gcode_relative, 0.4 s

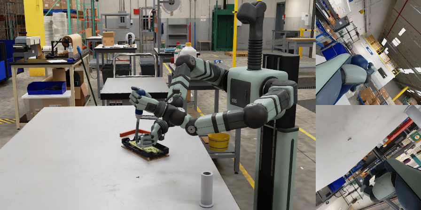R 677 58 126, 96 -24 -16, 20 95 -25, 0, tips 15 34 90, 16 41 91, 6 38 53, -8 37 47. L 691 63 336, 39 -81 43, -87 -47 -11, 0, tips 30 -53 87, 16 -30 65, 5 -27 63, -7 -23 60. Base. Camera 1215 1361 589, -43 -88 -22, -90 44 -1

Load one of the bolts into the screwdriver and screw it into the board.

T1 G91 G1 X-11.2 Y-3.7 Z-9.1 A0.0 B0.0 C0.0 S0.5
T2 G91 G1 X1.3 Y2.5 Z46.9
